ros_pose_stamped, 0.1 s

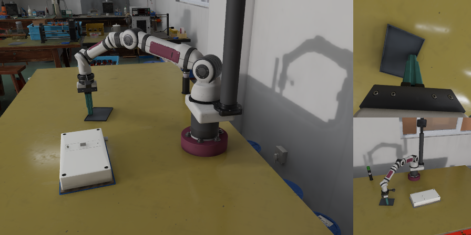R 415 -368 782, 0 0 -100, 100 4 0, 0. Camera 314 918 1303, -20 -89 -41, -97 22 0
pose: {position: {x: 0.4154, y: -0.3685, z: 0.7818}, orientation: {x: -0.694, y: -0.720, z: 0.000, w: 0.000}}
gripper: {position: 0.0000}

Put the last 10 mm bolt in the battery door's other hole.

pose: {position: {x: 0.4148, y: -0.3687, z: 0.7798}, orientation: {x: -0.694, y: -0.720, z: 0.001, w: 0.000}}
